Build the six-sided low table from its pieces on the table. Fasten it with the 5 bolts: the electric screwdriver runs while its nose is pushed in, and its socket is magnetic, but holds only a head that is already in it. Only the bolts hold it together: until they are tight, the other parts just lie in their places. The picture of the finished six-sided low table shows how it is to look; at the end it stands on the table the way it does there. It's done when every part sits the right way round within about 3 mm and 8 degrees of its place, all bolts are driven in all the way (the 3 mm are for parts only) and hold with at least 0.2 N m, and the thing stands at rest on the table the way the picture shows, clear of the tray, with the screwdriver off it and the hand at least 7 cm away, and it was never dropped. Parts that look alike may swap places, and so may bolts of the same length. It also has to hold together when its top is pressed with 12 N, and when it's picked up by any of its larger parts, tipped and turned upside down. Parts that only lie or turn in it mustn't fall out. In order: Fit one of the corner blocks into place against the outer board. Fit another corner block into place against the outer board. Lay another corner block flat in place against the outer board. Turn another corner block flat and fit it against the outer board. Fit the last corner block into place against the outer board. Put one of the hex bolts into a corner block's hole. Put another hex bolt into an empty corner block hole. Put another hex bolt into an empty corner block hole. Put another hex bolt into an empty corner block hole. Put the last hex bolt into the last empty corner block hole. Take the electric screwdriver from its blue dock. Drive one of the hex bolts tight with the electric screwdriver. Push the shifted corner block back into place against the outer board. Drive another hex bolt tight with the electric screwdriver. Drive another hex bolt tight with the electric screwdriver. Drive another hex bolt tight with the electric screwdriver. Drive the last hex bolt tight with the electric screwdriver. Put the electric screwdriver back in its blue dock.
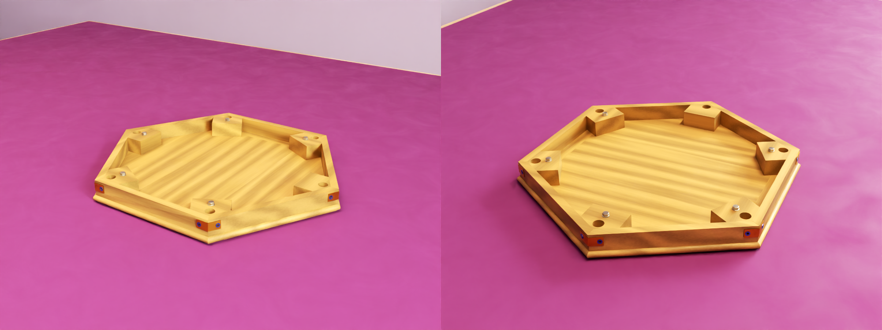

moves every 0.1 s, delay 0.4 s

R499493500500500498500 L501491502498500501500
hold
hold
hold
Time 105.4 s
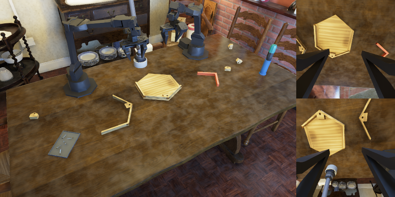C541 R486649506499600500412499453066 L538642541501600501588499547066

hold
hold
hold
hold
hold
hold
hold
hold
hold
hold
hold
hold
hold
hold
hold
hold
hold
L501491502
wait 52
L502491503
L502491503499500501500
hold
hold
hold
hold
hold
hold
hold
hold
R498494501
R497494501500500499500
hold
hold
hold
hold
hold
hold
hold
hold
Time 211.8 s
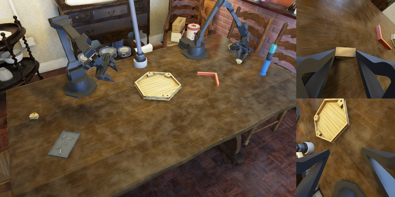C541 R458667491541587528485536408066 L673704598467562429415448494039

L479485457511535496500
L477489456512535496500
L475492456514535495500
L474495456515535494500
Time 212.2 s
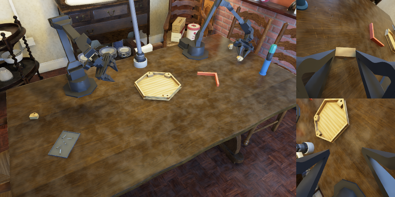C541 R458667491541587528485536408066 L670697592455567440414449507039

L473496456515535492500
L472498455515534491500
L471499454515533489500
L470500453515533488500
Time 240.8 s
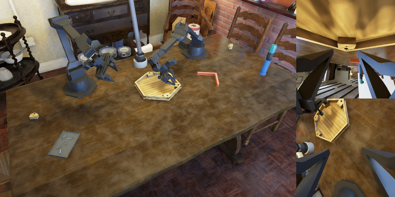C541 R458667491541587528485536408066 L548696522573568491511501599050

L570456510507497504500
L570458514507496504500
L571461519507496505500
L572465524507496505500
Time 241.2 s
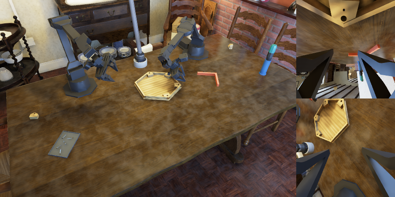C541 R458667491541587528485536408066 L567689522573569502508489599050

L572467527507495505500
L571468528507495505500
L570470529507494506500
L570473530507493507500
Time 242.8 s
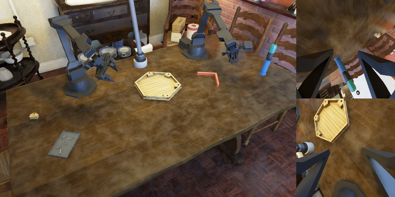C541 R458667491541587528485536408066 L650674561542573554497442581050

L537486569501490513500
L534488569500490514500
L533493567499490514495
L536501564498490515500
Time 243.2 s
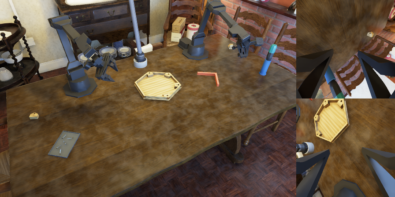C541 R458667491541587528485536408066 L663673576528574561499437577050

L539506561498491515492
L542508560497491515500
L544512559496491515494
L543515560495491514500
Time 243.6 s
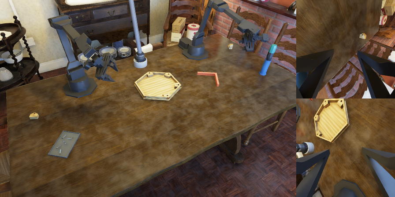C541 R458667491541587528485536408066 L675673598506576565504435576041

L540517558494492513495
L534517552494493511500
L527515543494494508500
L520511532496495505500
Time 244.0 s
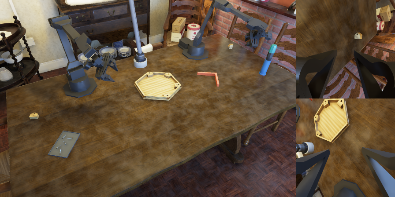C541 R458667491541587528485536408066 L685677614489577563508438578034

L514506521497497502500
hold
hold
L505497502
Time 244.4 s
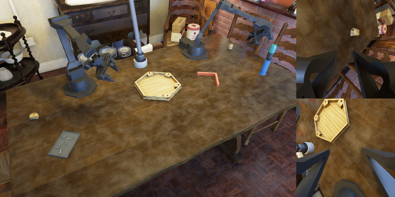C541 R458667491541587528485536408066 L694683628475578558511443581029

hold
hold
hold
hold
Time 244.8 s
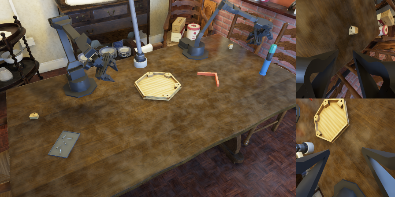C541 R458667491541587528485536408066 L695684631473578557510444582029

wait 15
L503497500499500499500
L501498505498499502500
L497500512496497505500
L492503521493494510500
L487507529490491515500
L482510536485488519500
L478513540481486522500
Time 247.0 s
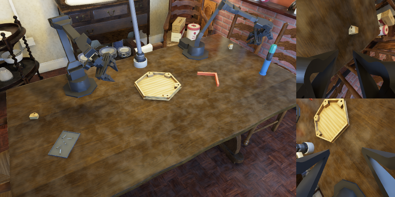C541 R458667491541587528485536408066 L695684632473578556511445583029

L476513540477485521500
L475513538474485520500
L476510533475486517500
L478508528477488513500
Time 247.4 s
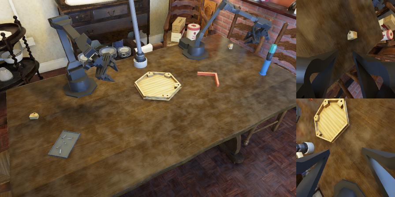C541 R458667491541587528485536408066 L690688640455578544513457589029

L484508520483491509500
L490510513489494505500
L494509506
hold
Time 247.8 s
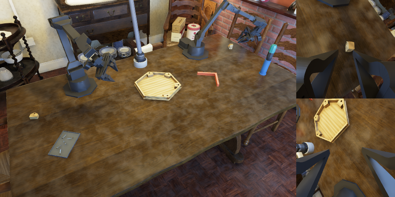C541 R458667491541587528485536408066 L682692651433573516506484598029

L498503501
hold
hold
hold
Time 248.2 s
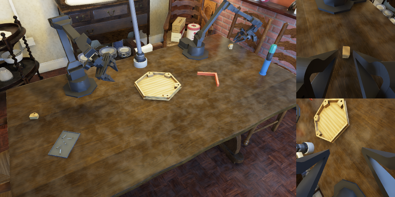C541 R458667491541587528485536408066 L679695655428570503500496600029

hold
hold
hold
hold
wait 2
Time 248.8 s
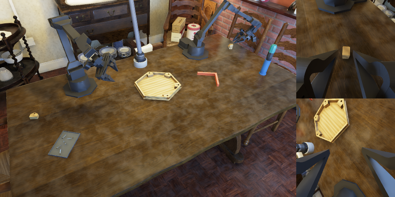C541 R458667491541587528485536408066 L679696655428569503500496600029

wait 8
L497504501
L494511501
L492518501
L491522501500500500500
L491521502
L491519502
L493513502
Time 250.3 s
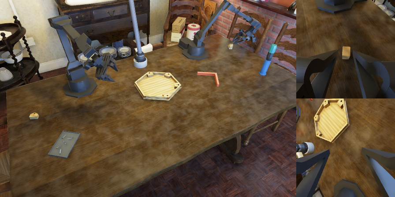C541 R458667491541587528485536408066 L678699655428570503501496600029

hold
hold
hold
hold
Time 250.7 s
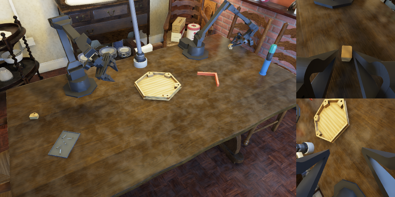C541 R458667491541587528485536408066 L675705655428569503501496600029

L500499502500499500480
hold
hold
L500499501
hold
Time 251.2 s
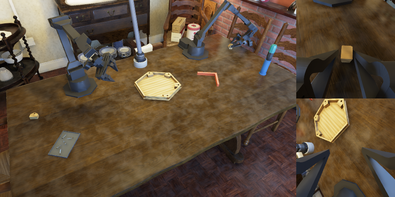C541 R458667491541587528485536408066 L675706655428569503501497600029

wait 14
L501494501501500499500
L504481501501500497500
L505468497501502495500
L503456486500505493500
L502450471498510489500
L498455454497517486500
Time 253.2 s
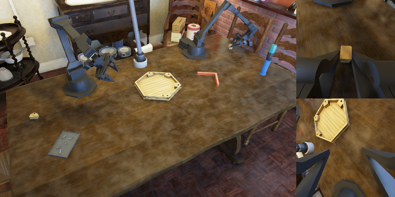C541 R458667491541587528485536408066 L675706655428569503500497600018

L493465441495523484500
L490475435494527482500
L488482432492529482500
L485487429491530482500
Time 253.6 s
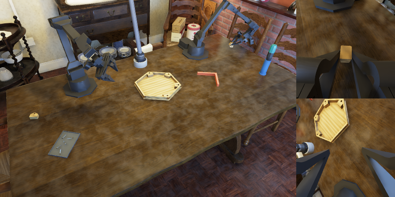C541 R458667491541587528485536408066 L675698651430571506506497600018

L483490425490530482500
L483492424489530483500
L483494423488530484500
L481495424487530485500
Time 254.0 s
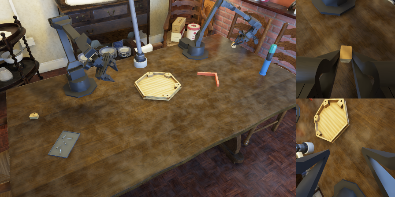C541 R458667491541587528485536408066 L671693632444581518532501595018

L478495424487530486500
L472495427486529486500
L467495431485529487500
L463494433484529488500
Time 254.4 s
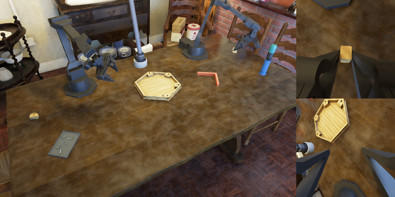C541 R458667491541587528485536408066 L666693607465591524563503578018

L459493436484529490500
L454492439484528491500
L450491443483528492500
L447490446483527492500
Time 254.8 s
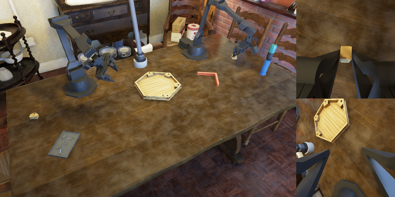C541 R458667491541587528485536408066 L658695588481596521582504558018

L445492448483527494500
L442498451484526495500
L440503452485525497500
L439502449484524497500
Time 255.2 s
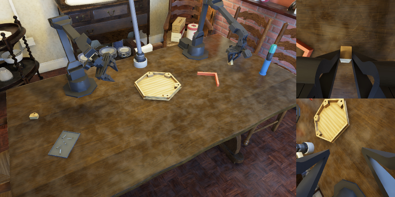C541 R458667491541587528485536408066 L644695571493599511595504531018

L438499447484524498500
L436500448485523498500
L436502451486522499500
L435504456486521500500
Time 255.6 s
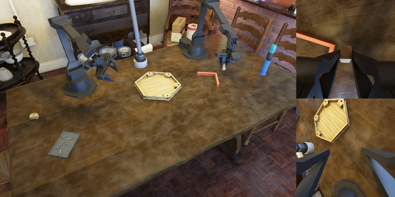C541 R458667491541587528485536408066 L627697556498600498600502504018

L441510465488518500500
L456521478491513500500
L472528488495508500500
L486527497
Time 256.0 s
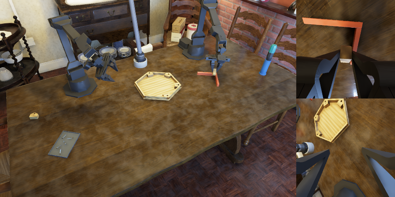C541 R458667491541587528485536408066 L606698541497599483597499478018

L493521501
hold
hold
L498502499
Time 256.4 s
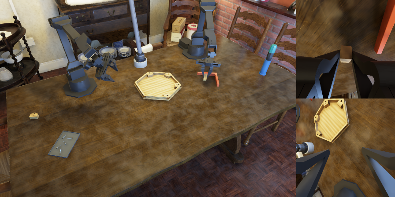C541 R458667491541587528485536408066 L596704536495597477594497467018

hold
hold
hold
L498499499499501501515
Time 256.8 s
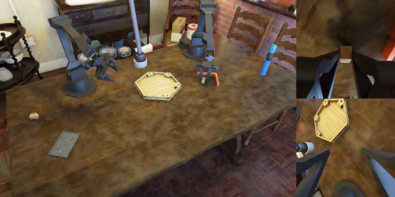C541 R458667491541587528485536408066 L595708536495597477594497467018

L498497498498501501511
L498494496
L499494496498500500500
hold
